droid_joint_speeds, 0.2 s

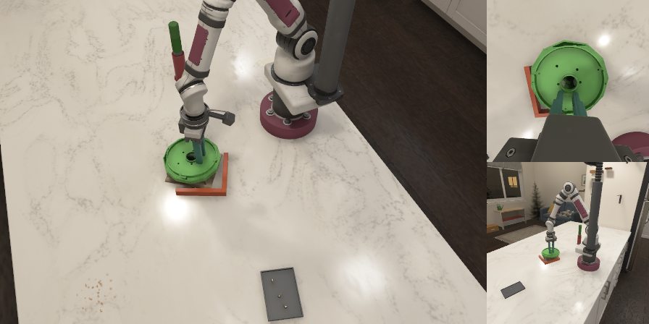R joints -14 28 128 -8 28 42, 301 75 56, 0 0 -100, -56 -83 0, 17. Camera 464 763 943, -23 -56 -80, -92 39 -1

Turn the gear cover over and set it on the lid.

[-0.01, 0.00, -0.01, 0.01, 0.03, -0.03, 1.00]
